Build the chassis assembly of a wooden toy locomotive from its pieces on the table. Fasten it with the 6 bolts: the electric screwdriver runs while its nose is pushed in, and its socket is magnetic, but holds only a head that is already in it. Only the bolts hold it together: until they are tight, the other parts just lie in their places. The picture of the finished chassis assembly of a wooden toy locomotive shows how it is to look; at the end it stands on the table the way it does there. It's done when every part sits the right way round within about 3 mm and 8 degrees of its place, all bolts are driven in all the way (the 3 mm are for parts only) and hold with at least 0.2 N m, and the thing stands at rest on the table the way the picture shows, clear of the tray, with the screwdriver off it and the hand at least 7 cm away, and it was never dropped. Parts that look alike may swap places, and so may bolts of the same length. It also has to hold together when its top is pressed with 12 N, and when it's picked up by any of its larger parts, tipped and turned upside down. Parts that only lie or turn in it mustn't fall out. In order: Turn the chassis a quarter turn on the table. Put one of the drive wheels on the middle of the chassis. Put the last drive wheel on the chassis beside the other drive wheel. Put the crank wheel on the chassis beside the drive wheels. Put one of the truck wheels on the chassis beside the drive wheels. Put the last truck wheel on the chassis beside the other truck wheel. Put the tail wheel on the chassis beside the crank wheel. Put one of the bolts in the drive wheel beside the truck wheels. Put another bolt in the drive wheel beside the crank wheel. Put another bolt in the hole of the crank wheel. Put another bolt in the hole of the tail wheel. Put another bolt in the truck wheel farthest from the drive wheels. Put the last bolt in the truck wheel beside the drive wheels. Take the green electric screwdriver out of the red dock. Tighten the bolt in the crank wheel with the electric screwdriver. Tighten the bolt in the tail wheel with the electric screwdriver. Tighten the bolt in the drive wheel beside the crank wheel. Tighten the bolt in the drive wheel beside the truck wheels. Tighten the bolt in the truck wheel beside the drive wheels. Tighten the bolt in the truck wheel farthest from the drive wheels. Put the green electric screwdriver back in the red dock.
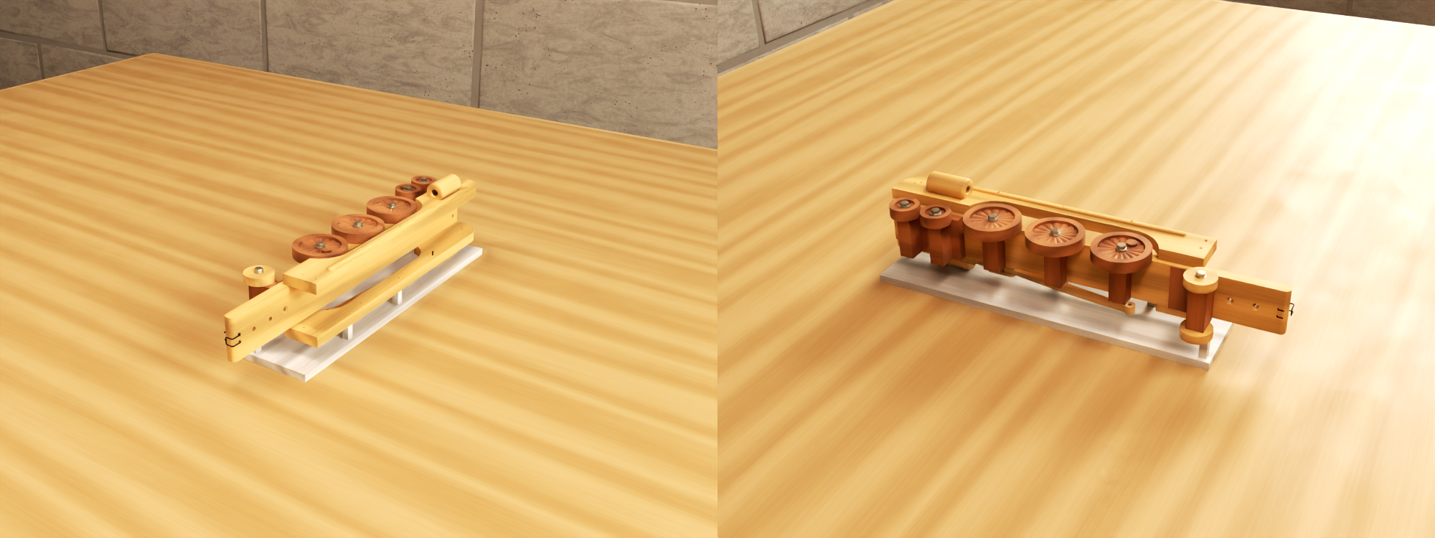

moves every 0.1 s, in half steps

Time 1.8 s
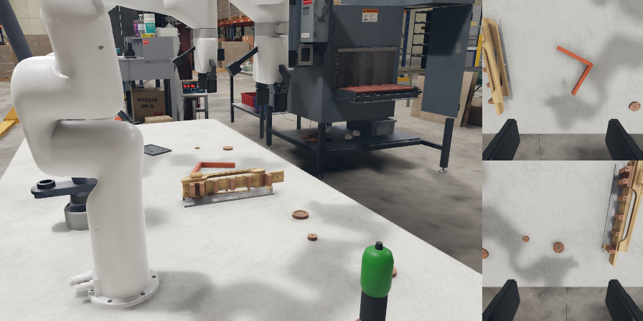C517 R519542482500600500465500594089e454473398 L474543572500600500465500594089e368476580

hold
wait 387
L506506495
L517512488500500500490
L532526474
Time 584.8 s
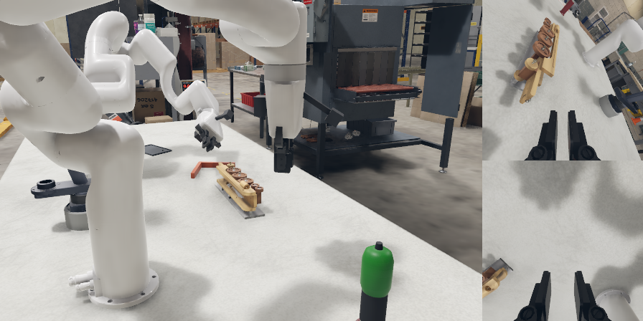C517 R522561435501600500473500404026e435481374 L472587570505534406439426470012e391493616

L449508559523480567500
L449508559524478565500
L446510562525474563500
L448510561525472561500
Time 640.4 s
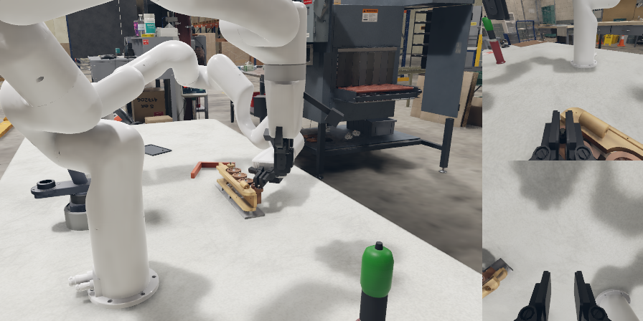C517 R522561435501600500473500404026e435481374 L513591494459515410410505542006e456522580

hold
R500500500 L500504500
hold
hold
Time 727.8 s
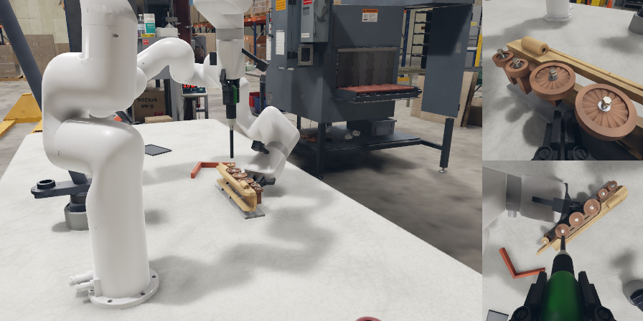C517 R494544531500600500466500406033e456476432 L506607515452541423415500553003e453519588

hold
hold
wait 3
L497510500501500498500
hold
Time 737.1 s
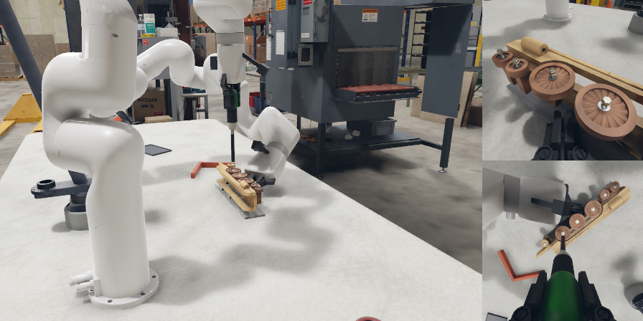C517 R495547531501600500466500406033e456476431 L506607515452541423415500553003e452521590

R504518498
R503512500
R500508500
hold
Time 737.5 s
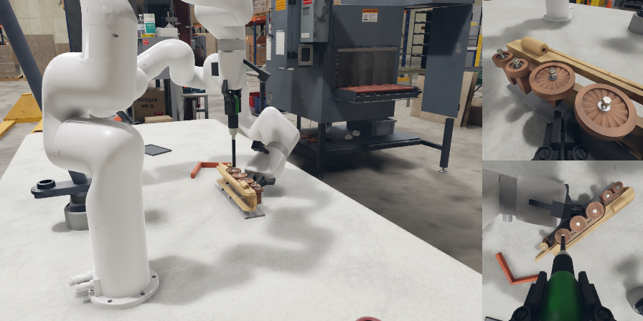C517 R495551531501600500466501406033e456476432 L506607515452541423415500553003e452521590

hold
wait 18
R500500500
hold
R500502500
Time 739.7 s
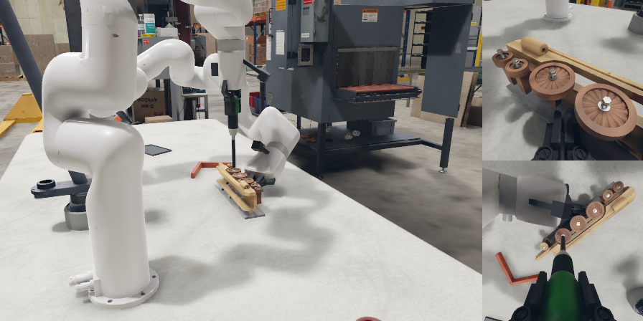C517 R495551531501600501466501406033e456476432 L506607515452541423415500553003e452521590

hold
R500502500
hold
R500502500
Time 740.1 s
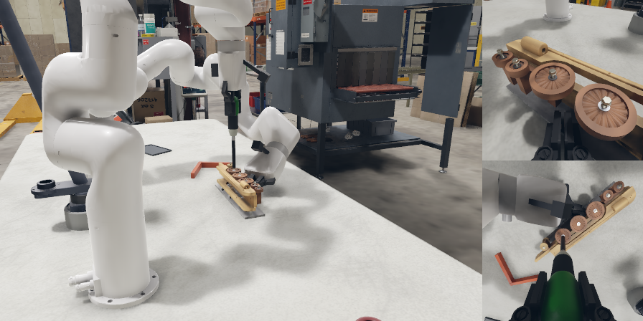C517 R495551531501600500466501406033e456476432 L506607515452541423415500553003e452521590

hold
R500502500
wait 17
R500502500
R500506500
R500508500
R500510500
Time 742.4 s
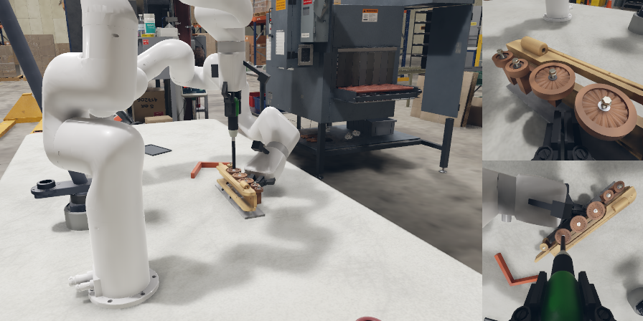C517 R495552531501600500466501406033e456476432 L506607515452541423415500553003e452521590

R501512498
R500512497
R500512497
hold
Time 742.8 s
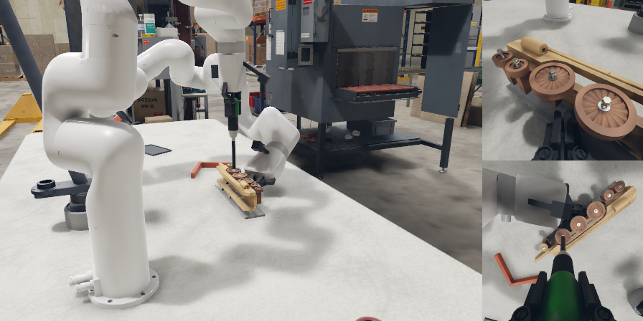C517 R495552531501600501466501406033e456476432 L506607515452541423415500553003e452521590

R500512500
R500514500
hold
R500514497
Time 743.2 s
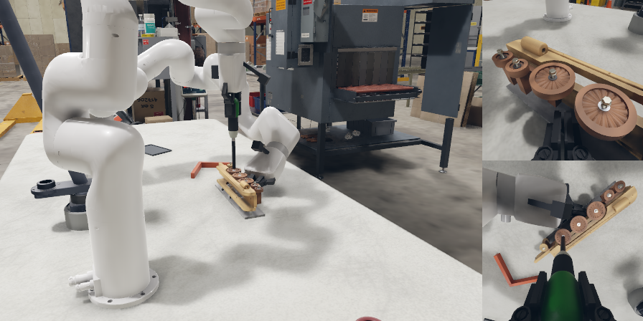C517 R495553531501600500466500406033e456476432 L506607515452541423415500553003e452521590

R500514497499500502500
hold
hold
hold
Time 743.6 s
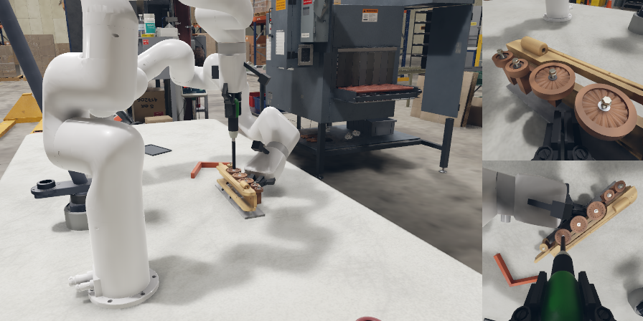C517 R495553531500600500466500406033e457476432 L506607515452541423415500553003e452521590

R498514496
hold
R497516498
hold
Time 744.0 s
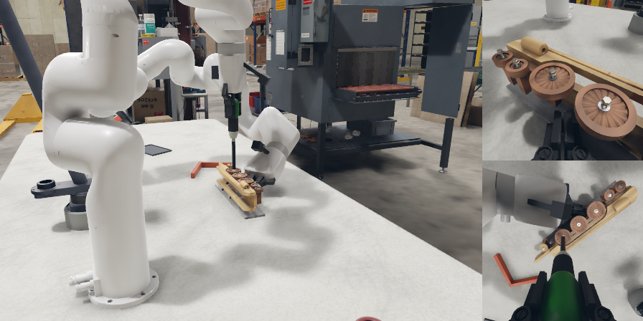C517 R495553531501600500466501406033e456476432 L506607515452541423415500553003e452521590

hold
hold
R500514497
hold
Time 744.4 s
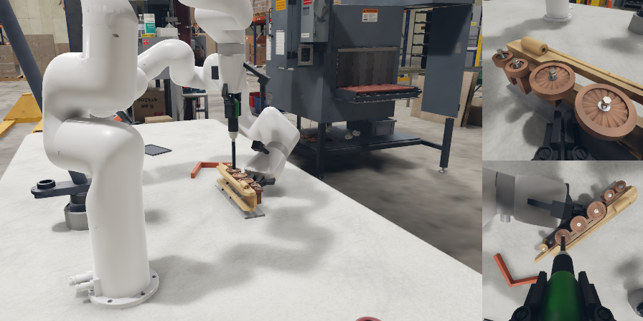C517 R495553531501600500466500406033e457476432 L506607515452541423415500553003e452521590

R500516497
hold
hold
hold
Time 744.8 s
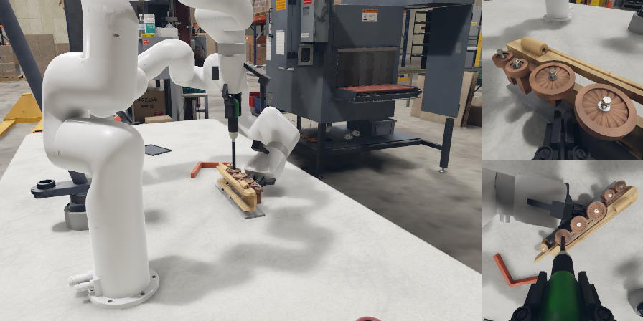C517 R495553531500600500466500406033e457476432 L506607515452541423415500553003e452521590

hold
hold
R498516496
R498516496497500500500
